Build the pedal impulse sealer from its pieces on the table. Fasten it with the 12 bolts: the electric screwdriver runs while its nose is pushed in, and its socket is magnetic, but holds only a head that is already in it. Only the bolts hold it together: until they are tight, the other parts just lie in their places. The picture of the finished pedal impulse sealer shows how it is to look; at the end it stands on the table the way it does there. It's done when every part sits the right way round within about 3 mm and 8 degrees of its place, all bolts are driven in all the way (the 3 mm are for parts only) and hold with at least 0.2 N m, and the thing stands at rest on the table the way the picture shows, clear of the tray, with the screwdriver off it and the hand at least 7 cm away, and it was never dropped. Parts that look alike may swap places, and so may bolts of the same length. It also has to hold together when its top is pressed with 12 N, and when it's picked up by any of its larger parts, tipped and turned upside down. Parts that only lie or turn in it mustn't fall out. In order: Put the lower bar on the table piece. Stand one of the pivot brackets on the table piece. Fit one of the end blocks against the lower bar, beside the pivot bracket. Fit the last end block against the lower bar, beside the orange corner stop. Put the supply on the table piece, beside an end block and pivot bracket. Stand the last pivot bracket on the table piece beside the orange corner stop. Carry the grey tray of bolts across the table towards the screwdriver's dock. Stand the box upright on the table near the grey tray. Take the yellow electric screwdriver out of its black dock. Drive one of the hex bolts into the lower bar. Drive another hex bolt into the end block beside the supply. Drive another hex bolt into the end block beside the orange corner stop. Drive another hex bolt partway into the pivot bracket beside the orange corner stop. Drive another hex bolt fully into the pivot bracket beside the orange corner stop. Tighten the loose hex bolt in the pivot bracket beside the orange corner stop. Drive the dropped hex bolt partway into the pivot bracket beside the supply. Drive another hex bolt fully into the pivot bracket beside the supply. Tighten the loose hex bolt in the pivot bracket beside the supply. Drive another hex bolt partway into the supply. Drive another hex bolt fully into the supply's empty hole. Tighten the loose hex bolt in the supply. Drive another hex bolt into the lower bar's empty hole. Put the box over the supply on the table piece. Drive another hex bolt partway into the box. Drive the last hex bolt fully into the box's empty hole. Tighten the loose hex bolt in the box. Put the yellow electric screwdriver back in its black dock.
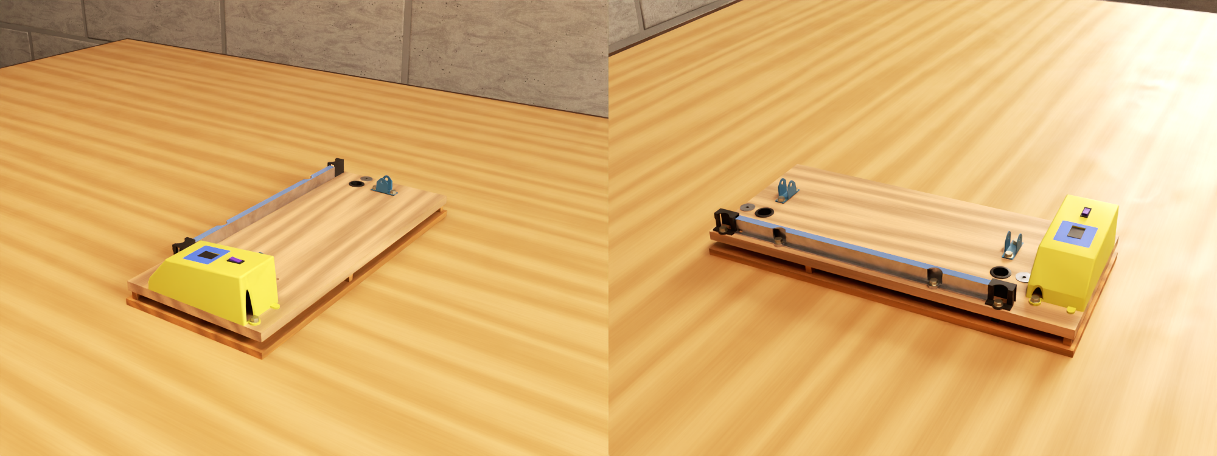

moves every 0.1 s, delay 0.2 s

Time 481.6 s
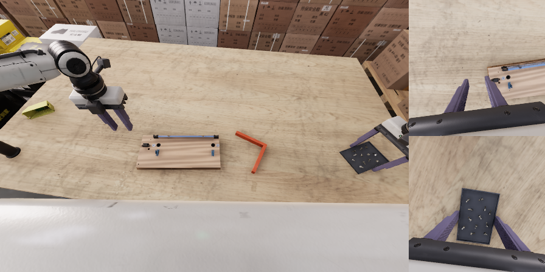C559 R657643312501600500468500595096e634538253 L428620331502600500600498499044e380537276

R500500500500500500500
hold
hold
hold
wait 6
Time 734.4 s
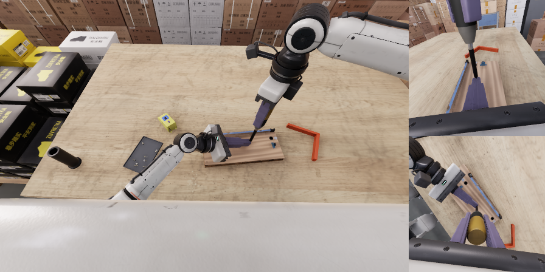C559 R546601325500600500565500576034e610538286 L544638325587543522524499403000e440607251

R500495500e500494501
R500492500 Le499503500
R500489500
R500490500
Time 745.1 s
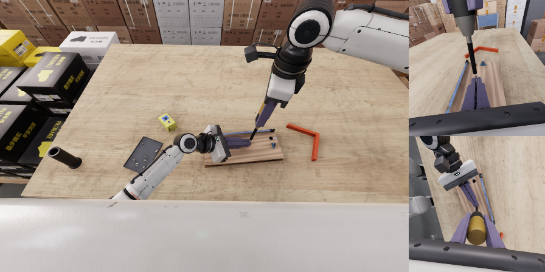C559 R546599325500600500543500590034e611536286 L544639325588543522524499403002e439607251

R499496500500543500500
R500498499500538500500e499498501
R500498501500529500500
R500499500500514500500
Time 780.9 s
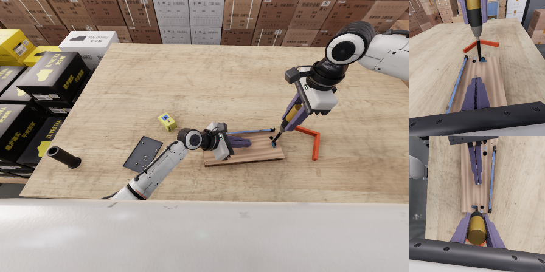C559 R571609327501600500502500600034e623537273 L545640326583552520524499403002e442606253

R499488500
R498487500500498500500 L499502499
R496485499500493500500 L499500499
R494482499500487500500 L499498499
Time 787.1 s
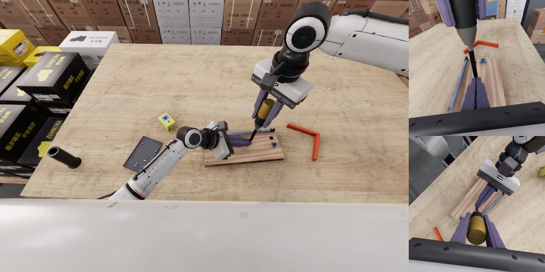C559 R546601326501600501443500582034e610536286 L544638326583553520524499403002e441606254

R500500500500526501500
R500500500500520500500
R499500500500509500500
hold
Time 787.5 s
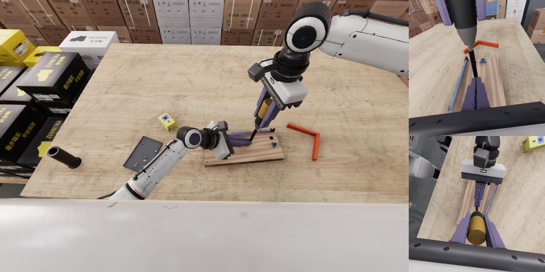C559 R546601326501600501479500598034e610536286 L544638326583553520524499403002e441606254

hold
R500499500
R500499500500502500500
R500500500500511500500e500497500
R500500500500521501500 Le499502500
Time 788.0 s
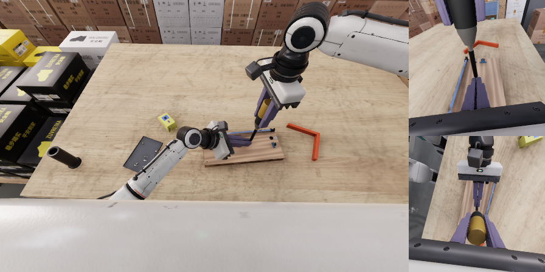C559 R546601326501600500483500599034e610536286 L544638326583553520524499403002e441606254

R500500500500525501500e500499500
R500499501500526500500
R499499501500526500500
R499500500500524500500
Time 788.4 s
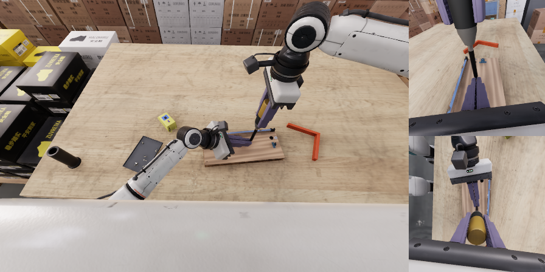C559 R546601325501600500510500600034e610536286 L544638325583553520524499403001e441606254

R500500500500515501500
hold
hold
hold
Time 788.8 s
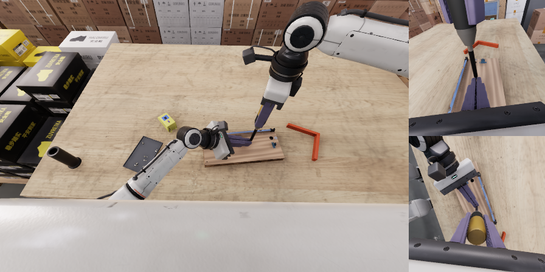C559 R546601326501600500542500591034e610536287 L544638326583553520524499403002e441606254

R499499500500500500500
R499499500500494500500
R500499499500484500500
R500499499500477500500
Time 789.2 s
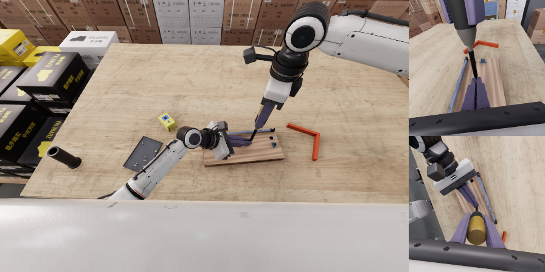C559 R546601326501600500542500591034e610536287 L544638326583553520524499403002e441606254

R500499499500475500500
R500499500500481500500
hold
hold
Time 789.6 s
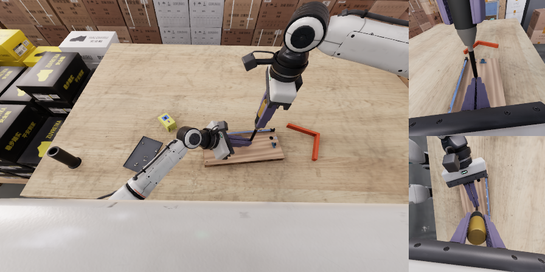C559 R546601326501600500512500599034e610537287 L544638326583553520524499403002e441606254

R500499500500500501500
hold
hold
hold
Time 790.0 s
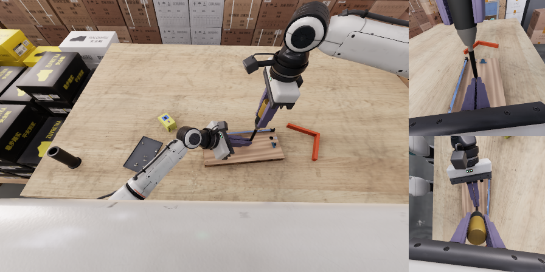C559 R547601326501600500505500600034e610537286 L544638326583553520524499403002e441606254

R500497500
R500494500500498500500
R500494500500489500500e500494501
R500495500500478500500 Le500502500
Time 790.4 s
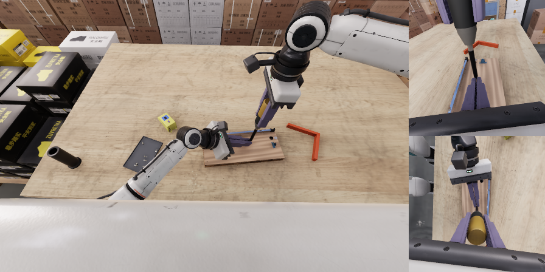C559 R546600326501600500505500600034e610537286 L544638326583552520524499403002e441606254

R500496499500467500500
R500497500500460500500
R501499500500458500500
R501498500500457500500
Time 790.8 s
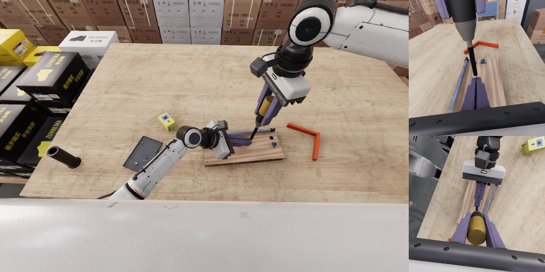C559 R546598326501600500466500594034e610533286 L544638326583553520524499403002e441606254

R500498499500457500500
R500497499501458500500
R500497500501462500500
R500498500500469500500 L500501500
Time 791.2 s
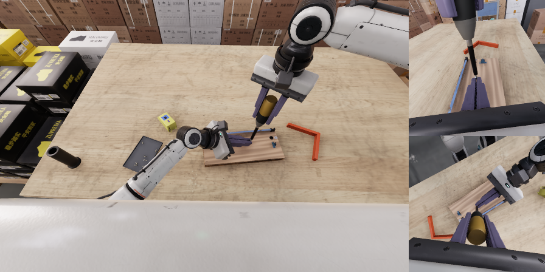C559 R547598326500600500415500553034e610534286 L544638326583553520524499403002e441606254

R500499500500482500500
hold
hold
hold
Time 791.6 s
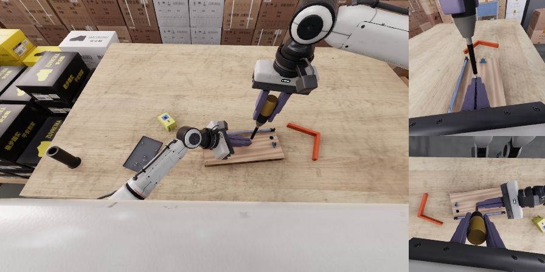C559 R547597326500600501402500518034e611535286 L544638326583553520524499403002e441606254

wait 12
R500501500
R500503500
R500505500e500499500
R500506499500499500500 L500499500
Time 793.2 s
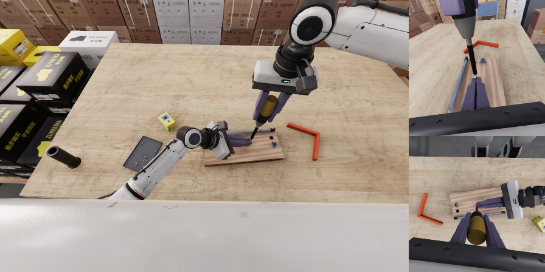C559 R547598326500600501402500518034e611535286 L544638326583553520524499403002e441606254

R500504500
R500503500
hold
hold
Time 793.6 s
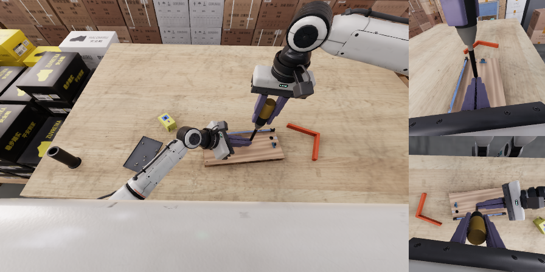C559 R547601326500600501402500517034e611535286 L544638326583553520524499403002e441606254

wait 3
R500500500500505500500
R500500500500516500500
R500500499500524500500
R500500499500526500500
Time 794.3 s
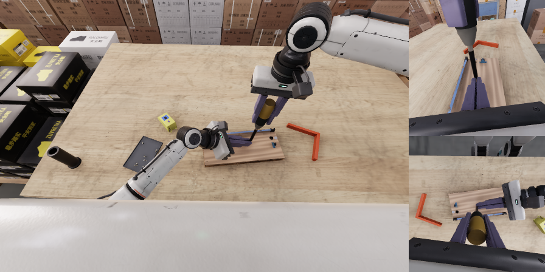C559 R547601326500600501402500520034e611536286 L544638326583553520524499403002e441606254

R499500500500526500500
R499500500499526500500
R499500500500521500500e499497501
R500500500500510500500
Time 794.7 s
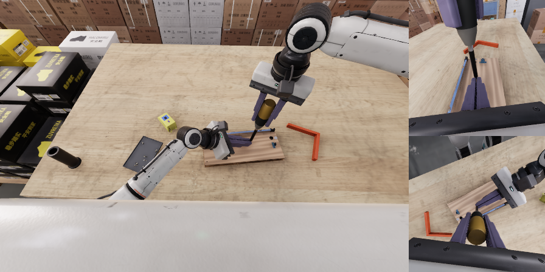C559 R547601326501600501417500556034e611536286 L544638326583553520524499403002e441606254

hold
hold
hold
R499500499500501500500
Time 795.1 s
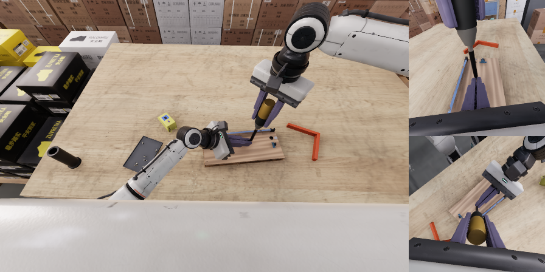C559 R547601326501600501429500571034e610536286 L544638326583553520524499403002e441606254

R499500499500510500500
R499500499500521501500
R500499500500526501500
R500499500500526500500
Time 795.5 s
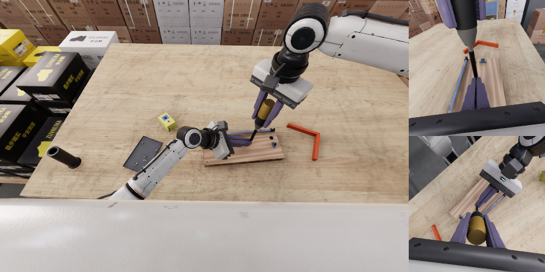C559 R547601326502600501434500575034e610536286 L544638326583553520524499403001e441606254

R499499501500526500500
R500499501500525500500
R500499500500516500500
hold
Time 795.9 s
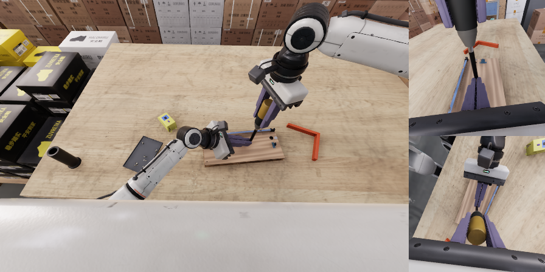C559 R546601326501600501474500596034e610537286 L545638326583553520524499403002e441606254

hold
hold
hold
hold
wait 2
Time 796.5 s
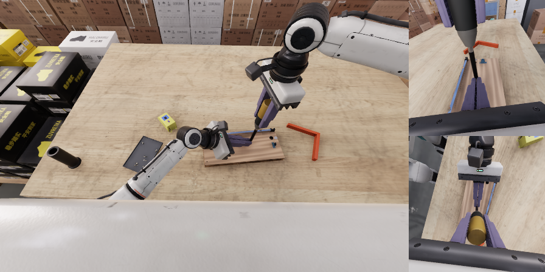C559 R546601326502600500483500598034e610537286 L544638326583553520524499403002e441606254

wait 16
L500500500500500500514
L500500500500500500508
hold
hold
hold
hold
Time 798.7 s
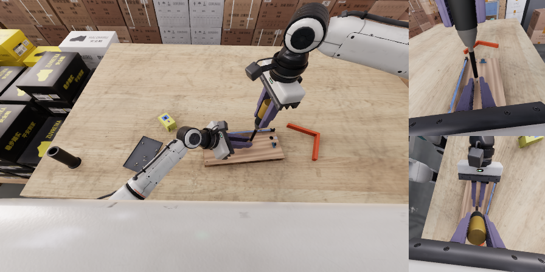C559 R546601326502600500483500598034e610537286 L544638326583553520524499403016e441606254

hold
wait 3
R500498500 L499499499
R500495500 L496498498
R500492500 L491496497501500501500
